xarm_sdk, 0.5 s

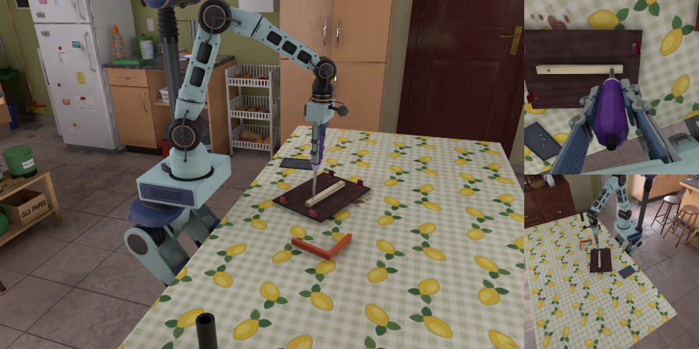R 426 140 197, -3 -3 -100, -16 -99 3, 28. Base. Camera 677 -1083 726, -31 85 -43, 94 33 -3
arm.set_servo_cartesian([425.8, 140.5, 197.1, 178.3, 1.7, -9.3])
arm.set_gripper_position(175)
base.move(0.0, 0.0, 0.0)

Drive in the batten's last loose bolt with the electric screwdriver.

arm.set_servo_cartesian([429.9, 146.7, 190.9, 176.3, 4.4, -9.8])
arm.set_gripper_position(9)
base.move(0.1, 0.1, 0.0)
